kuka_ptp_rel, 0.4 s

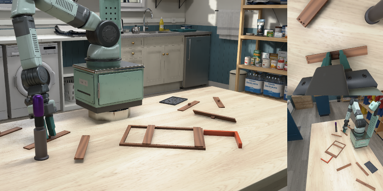R joints 92 57 18 125 -30 4 -73, 139 -358 783, 22 9 -97, 37 -93 0, 28. Camera 1345 -839 1243, -77 59 -24, 61 79 1

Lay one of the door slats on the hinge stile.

PTP_REL {A1 0.04, A2 0.06, A3 0.00, A4 -0.03, A5 -0.02, A6 -0.01, A7 -0.02}
GRIP(22.4)
